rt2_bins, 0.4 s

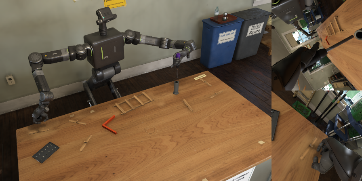R 235 -672 818, -1 12 -99, -23 -97 -11, 10, tips 17 29 106, 18 65 108, 7 44 74, -10 40 66, -22 39 59. L 533 338 1050, 73 -60 -34, 65 76 6, 0, tips 63 -97 79, 21 -40 87, 5 -32 76, -10 -30 69, -29 -47 76. Base. Camera 1680 -773 2001, -68 43 -59, 56 83 -5

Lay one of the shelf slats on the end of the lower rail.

0 122 100 113 111 126 103 228 128 128 128 128 128 128 128 128 128 128 128 128 128 128 128 128 128 128 128 128 128 255 128 128 128 128 128 128 128 128 128 128 128 128 128 128 128 128 128 128
